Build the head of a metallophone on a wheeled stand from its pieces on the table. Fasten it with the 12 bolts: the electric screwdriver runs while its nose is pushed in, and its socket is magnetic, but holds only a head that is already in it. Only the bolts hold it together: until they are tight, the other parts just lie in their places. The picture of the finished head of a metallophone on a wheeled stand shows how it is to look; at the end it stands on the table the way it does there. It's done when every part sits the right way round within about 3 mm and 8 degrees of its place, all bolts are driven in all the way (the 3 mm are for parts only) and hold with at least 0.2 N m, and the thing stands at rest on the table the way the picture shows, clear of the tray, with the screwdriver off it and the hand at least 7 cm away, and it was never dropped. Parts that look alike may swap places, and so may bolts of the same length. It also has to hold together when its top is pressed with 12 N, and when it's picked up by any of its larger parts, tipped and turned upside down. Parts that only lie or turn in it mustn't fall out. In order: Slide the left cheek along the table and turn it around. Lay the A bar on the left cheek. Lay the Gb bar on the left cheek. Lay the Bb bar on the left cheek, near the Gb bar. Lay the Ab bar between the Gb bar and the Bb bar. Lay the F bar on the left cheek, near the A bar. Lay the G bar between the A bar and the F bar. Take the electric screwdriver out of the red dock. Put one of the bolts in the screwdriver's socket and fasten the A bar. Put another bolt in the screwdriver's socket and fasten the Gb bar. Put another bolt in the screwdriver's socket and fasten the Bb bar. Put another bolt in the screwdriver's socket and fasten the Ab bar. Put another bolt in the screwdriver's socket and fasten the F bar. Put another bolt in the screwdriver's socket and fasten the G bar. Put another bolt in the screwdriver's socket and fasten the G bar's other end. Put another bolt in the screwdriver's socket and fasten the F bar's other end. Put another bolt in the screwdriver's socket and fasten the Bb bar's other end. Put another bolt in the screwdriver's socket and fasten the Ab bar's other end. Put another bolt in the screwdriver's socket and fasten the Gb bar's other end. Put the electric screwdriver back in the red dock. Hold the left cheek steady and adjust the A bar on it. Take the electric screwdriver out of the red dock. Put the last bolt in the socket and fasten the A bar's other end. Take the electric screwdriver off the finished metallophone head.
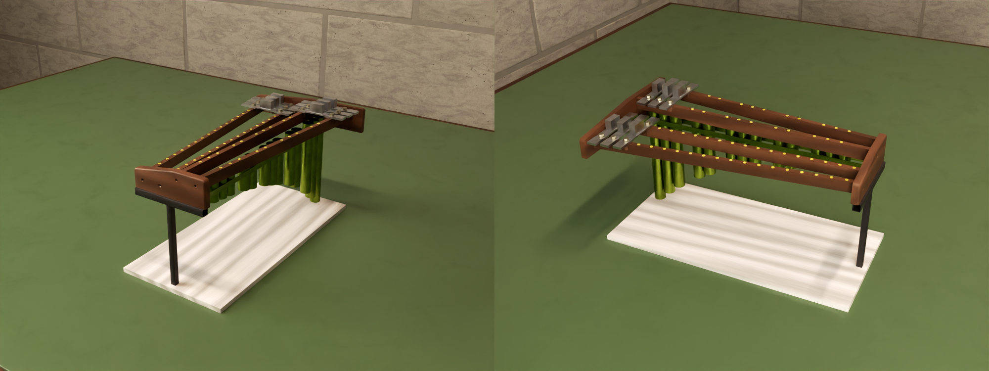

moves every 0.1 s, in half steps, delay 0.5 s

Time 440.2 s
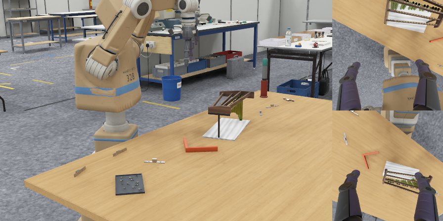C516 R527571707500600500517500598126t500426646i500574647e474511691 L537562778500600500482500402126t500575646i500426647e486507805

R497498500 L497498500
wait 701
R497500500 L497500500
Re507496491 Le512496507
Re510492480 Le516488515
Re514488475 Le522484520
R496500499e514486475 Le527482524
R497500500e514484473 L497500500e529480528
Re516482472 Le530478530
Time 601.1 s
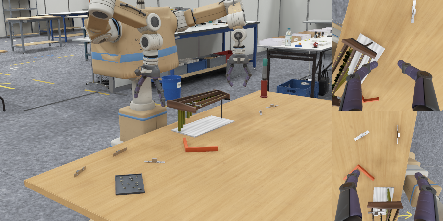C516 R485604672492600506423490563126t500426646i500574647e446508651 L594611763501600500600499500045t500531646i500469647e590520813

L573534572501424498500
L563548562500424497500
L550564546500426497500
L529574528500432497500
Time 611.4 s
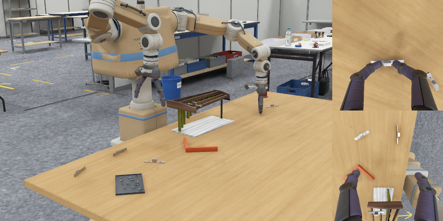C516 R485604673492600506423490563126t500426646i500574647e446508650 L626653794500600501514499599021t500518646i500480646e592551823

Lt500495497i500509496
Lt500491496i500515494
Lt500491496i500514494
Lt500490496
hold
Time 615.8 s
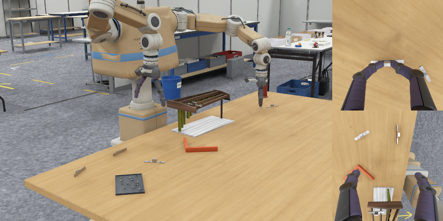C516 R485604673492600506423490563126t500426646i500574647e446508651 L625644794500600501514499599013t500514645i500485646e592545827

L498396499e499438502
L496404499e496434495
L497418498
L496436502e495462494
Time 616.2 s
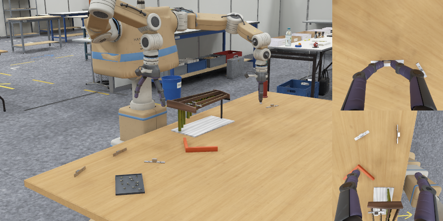C516 R485604673492600506423490563126t500426646i500574647e446508651 L625633794500600500514500599013t500514645i500485646e592539830

L497460500
hold
hold
hold
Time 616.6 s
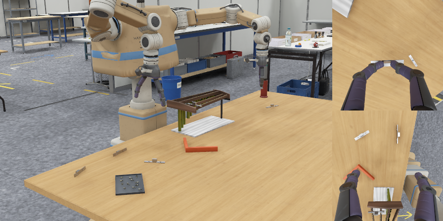C516 R485604673492600506423490563126t500426646i500574647e446508650 L626612794500600500514500599012t500514645i500485646e592527833

hold
hold
B500499500
B498492500
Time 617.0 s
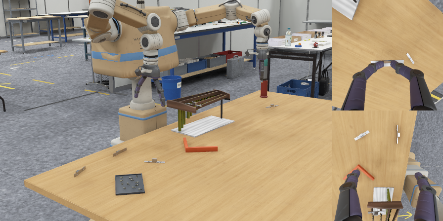C516 R485604673492600506423490563126t500426646i500574647e446508650 L626609794500600501514499599012t500514645i500485646e591524832

B495480500
B492467500
B490455499
L492494497501500498500 B488448499
B487444500
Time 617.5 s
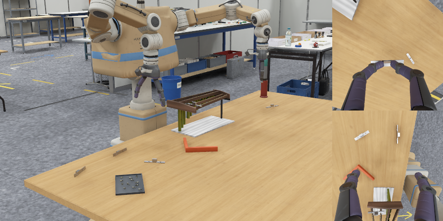C516 R484604672492600506423490563126t500426646i500574647e445508650 L624610793499600501514500599012t500514645i500485646e590524832

L501500506 B487441500
B488446499
B489452499
B491461499
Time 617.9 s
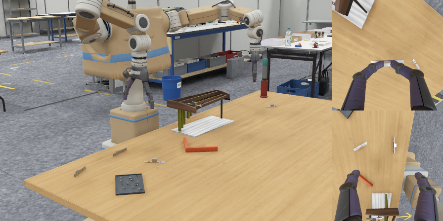C516 R469604661493600506423490564126t500426646i500574647e430508639 L610609782500600501514499599012t500514645i500485646e576524821

B494473500
hold
hold
hold
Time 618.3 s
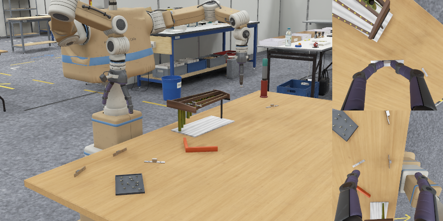C516 R449604645493600506423490564126t500426646i500574647e412508625 L590609767500600501514499599012t500514645i500485646e558524806

hold
hold
hold
hold
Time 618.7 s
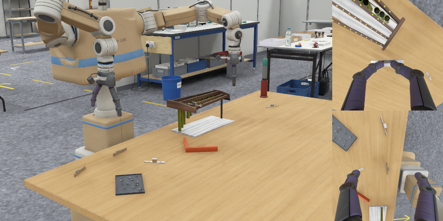C516 R445604643493600506424490564126t500426646i500574647e407508621 L586609764500600501514499599012t500514645i500485646e552524802

hold
hold
hold
hold
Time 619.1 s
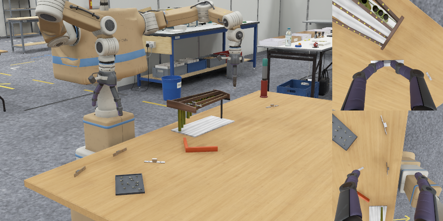C516 R445604643492600506423490564126t500426646i500574647e406508621 L586609764500600501514499599012t500514645i500485646e552524802

hold
hold
hold
hold
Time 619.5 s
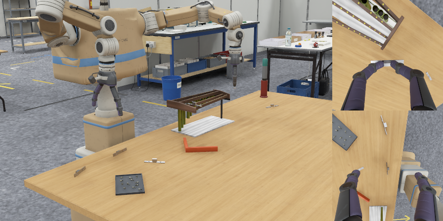C516 R445604643492600506423490564126t500426646i500574647e406508621 L586609764500600501514499599012t500514645i500485646e552524802

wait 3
L491494498500506500500
L477484490500522500500e498482496
L459478481500540500500
L436484468500558500500
L419492458500568500500
L410494450500574500500e498484480
L404494448499578502500
L404496454500578503500
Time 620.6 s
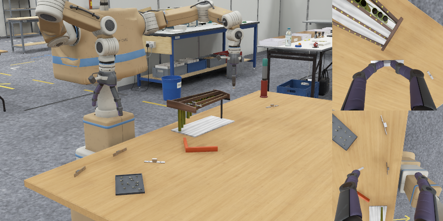C516 R445604643492600506423490564126t500426646i500574647e407507621 L582607762500600501529499596012t500514645i500485646e552521803

L403496452500580503500
L403500455500578503500
L406500455499576502500e495484441
L404498454499578502500
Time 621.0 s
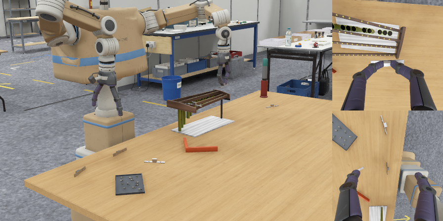C516 R445604643492600506423490564126t500426646i500574647e406508621 L565606752501600501573499568012t500514645i500485646e551518801

L406494452499578502500
L404496454499578502500
L405498457499578502500
L412500460502572501500
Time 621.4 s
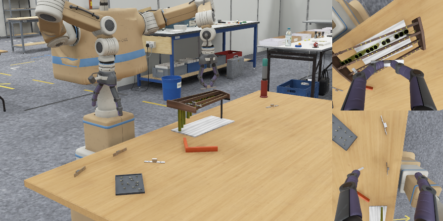C516 R445604643492600506423490564126t500426646i500574647e406508621 L547606743501600501597499525012t500514645i500485646e551516790

L426504465502562501500e471494430
L450516476499546502500
L475524490499530502500
L491516498499514502500
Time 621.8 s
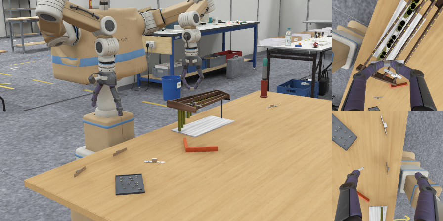C516 R445604643492600506423490564126t500426646i500574647e406507621 L527606732501600500595499468012t500514645i500485646e547513774

hold
hold
hold
hold
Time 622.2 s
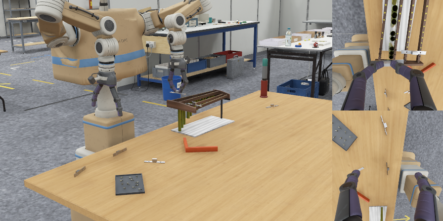C516 R445604643493600506423490564126t500426646i500574647e406508621 L514609726501600500574499433012t500514645i500485646e543514763

hold
hold
hold
hold
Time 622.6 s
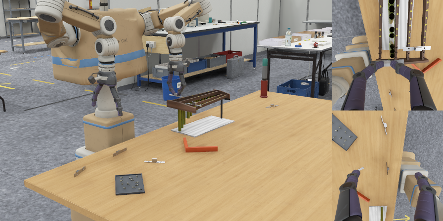C516 R445604643492600506423490564126t500426646i500574647e406508621 L513610725500600500572500431012t500514645i500485646e543514762

hold
hold
L499498502
hold
hold
L500502503
L503514502
L503522502
L502522501
L499516502
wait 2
Lt500492497
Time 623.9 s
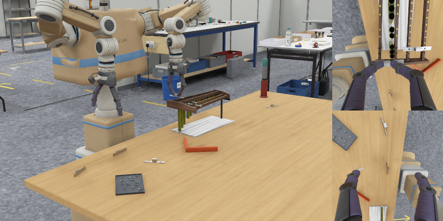C516 R445604643492600506423490564126t500426646i500574647e406508621 L514613725500600500572500431012t500514645i500485646e544517762

hold
hold
hold
hold
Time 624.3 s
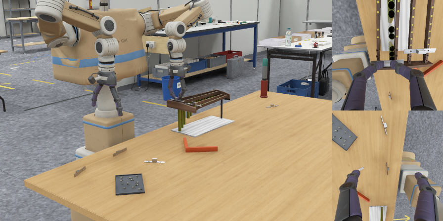C516 R445604643492600506423490564126t500426646i500574647e406508621 L514616725500600500572500431009t500512645i500486645e544518761

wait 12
L499498504
L499498507
hold
hold
hold
hold
hold
hold
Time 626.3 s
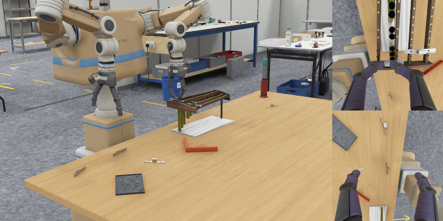C516 R445604643492600506423490564126t500426646i500574647e406508621 L514616726500600500572500431009t500512645i500486645e544519762

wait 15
Lt500496499i500506498
Lt500501500i500499500
Lt500502500i500498500
Lt500503500i500496500
hold
Lt500504500
Lt500504501i500499501
Li500499501
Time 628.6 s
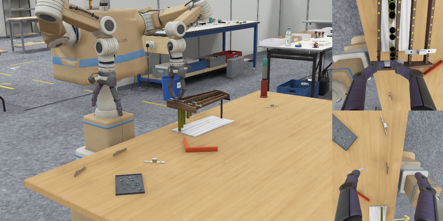C516 R445604643492600506423490564126t500426646i500574647e406508621 L514616726500600500572500431012t500514645i500485646e544518762

hold
Lt500501500i500499500
L499486502t500502500i500498500
L499464504
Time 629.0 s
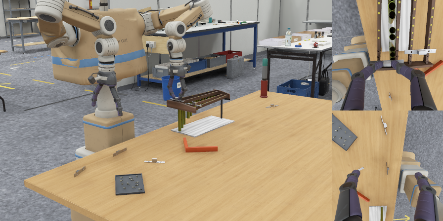C516 R445604643492600506423490564126t500426646i500574647e406508621 L514616726500600500572500431019t500518646i500482646e544518762

L499452504
L498454503
L497468500
hold
hold
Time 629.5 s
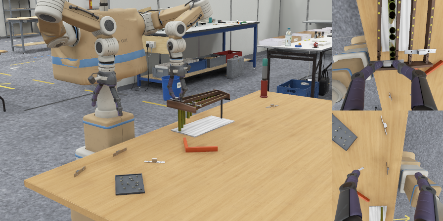C516 R445604643492600506423490564126t500426646i500574647e406508621 L514612726500600500572499431024t500521646i500480647e544516763

hold
hold
hold
hold
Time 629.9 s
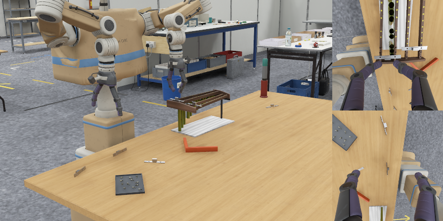C516 R445604643492600506423490564126t500426646i500574647e406508621 L514606726500600499572499431025t500521646i500479647e543512765

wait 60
B500499500
B500493500
B500482500
B501470500
B501459500
L495496496 B501449500
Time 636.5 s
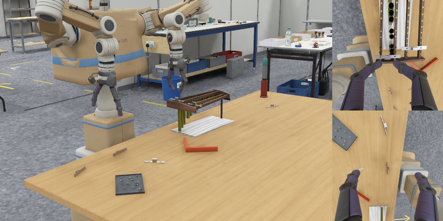C516 R445604643492600506423490564126t500426646i500574647e406508621 L514606726500600500572500431025t500521646i500479647e543512764

B502441500
B502436500
B502434500
B502431500
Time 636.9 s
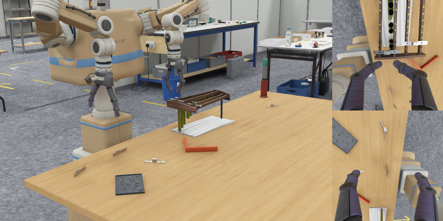C516 R440604636492600506423490564126t500426646i500574647e398508612 L509606719500600499572499431025t500521646i500479647e536512755

B501434500
B501440500
B501446499
B501453499
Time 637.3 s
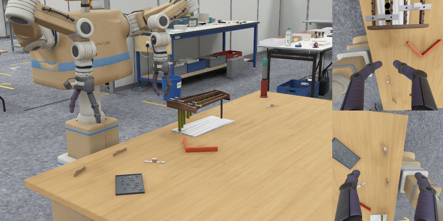C516 R424604616492600506423490564126t500426646i500574647e383508592 L493606700500600500572500431025t500521646i500479647e520512735

B501464500
B501476500
B500488500
B500497496
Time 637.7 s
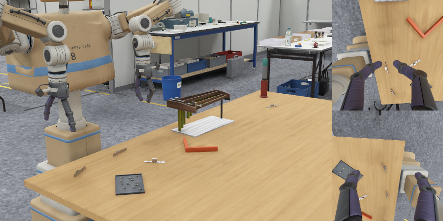C516 R407604595493600506423490564126t500426646i500574647e366508572 L476606678501600500572500431025t500521646i500479647e503512715

B500501486
B500501474
B500500463
B500500452
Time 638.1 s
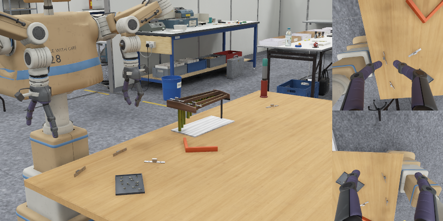C516 R398604584493600506424490564126t500426646i500574647e360508563 L467606668501600500572500430025t500521646i500479647e497512707

B500501443
B500501434
B500500427
B500500422
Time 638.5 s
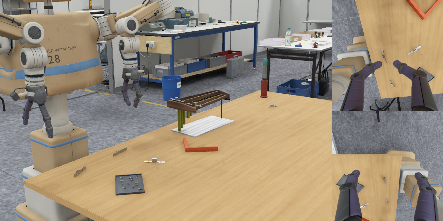C516 R391604584493600507428490569126t500426646i500574647e351508565 L466606662500600500567500426025t500521646i500479647e498512699

B500500420
B500500419
B500500419
B500500422
